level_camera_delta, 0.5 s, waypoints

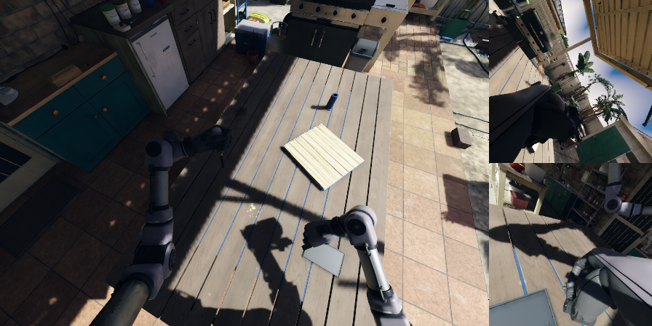R 250 735 64, -6 99 -11, -98 -8 -20, 0, tips 16 41 108, 21 52 109, 5 45 63, -12 43 56, -28 40 51. L -34 434 329, 87 -20 -45, -47 -6 -88, 0, tips 35 -63 103, 21 -37 69, 5 -36 68, -11 -32 63, -26 -33 57. Base. Head 0 60. Camera 1568, 0 87 50, 100 0 0

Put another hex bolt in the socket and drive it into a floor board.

R447480542467537515500t501504499i500495497m500500501r500500500l500500501 L547418545479519498500t499498499i497492488m504493490r503488492l502491492 B500500500
